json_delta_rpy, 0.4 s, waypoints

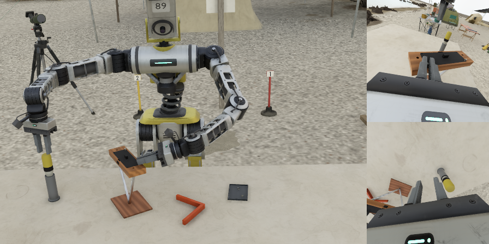R 557 -407 272, 0 0 -100, -33 -94 0, 30. L 554 -57 220, 14 -96 -23, -99 -14 0, 6. Base. Camera 1914 204 922, -92 -7 -38, -5 100 -4

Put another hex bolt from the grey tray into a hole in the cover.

{"right": {"position": {"x": 0.3, "y": 0.2, "z": 0.2}}, "left": {"grip": 0.12}}
